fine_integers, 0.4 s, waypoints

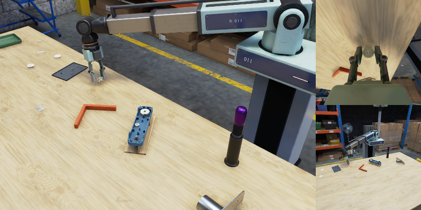R 461 -615 32, 3 21 -98, -99 14 0, 34. Base. Camera 1169 420 753, -59 -56 -58, -69 73 0
46110,-61474,3155,-19467,22447,2028,3436,0,0,0

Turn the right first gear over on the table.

46114,-61627,2707,-18288,21088,3951,3175,0,0,0
